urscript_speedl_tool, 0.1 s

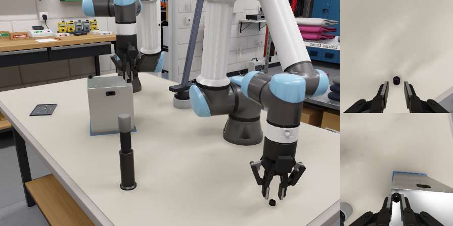R -159 282 1185, 0 100 -1, -95 0 -31, 15. L 265 470 694, 0 100 1, 100 0 -3, 31. Camera 1275, 0 35 94, 100 0 0

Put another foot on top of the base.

speedl(in_tool([0.002, 0.001, 0.026, 0.00, 0.00, 0.00]), a=5) # right
rq_move(255) # right
speedl(in_tool([0.006, 0.006, 0.041, 0.00, 0.00, 0.00]), a=5) # left
rq_move(163) # left
